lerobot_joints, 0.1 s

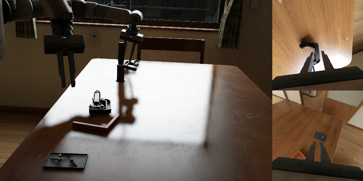R joints 123 30 -126 132 -93 99 -17, 503 -297 188, 24 -63 -74, -94 -35 0, 18. L joints 90 57 -97 63 -98 95 -92, 624 639 66, -18 22 -96, -97 12 21, 34. Torso joints 603. Base. Camera 748 -1251 490, -3 95 -31, 100 5 4
{"right_j1.pos": 122.5, "right_j2.pos": 29.6, "right_j3.pos": -125.6, "right_j4.pos": 131.6, "right_j5.pos": -92.8, "right_j6.pos": 98.8, "right_j7.pos": -17.5, "right_grip.pos": 14, "left_j1.pos": 89.8, "left_j2.pos": 57.0, "left_j3.pos": -97.0, "left_j4.pos": 62.8, "left_j5.pos": -98.1, "left_j6.pos": 94.8, "left_j7.pos": -92.3, "left_grip.pos": 26, "t1.pos": 603.0, "forward.pos": 0.0, "left.pos": 0.0, "turn_left.pos": 0.0}

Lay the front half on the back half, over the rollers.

{"right_j1.pos": 122.5, "right_j2.pos": 29.6, "right_j3.pos": -125.6, "right_j4.pos": 131.6, "right_j5.pos": -92.8, "right_j6.pos": 98.8, "right_j7.pos": -17.5, "right_grip.pos": 14, "left_j1.pos": 89.0, "left_j2.pos": 56.9, "left_j3.pos": -97.1, "left_j4.pos": 63.0, "left_j5.pos": -98.1, "left_j6.pos": 94.1, "left_j7.pos": -91.9, "left_grip.pos": 26, "t1.pos": 603.0, "forward.pos": 0.0, "left.pos": 0.0, "turn_left.pos": 0.0}
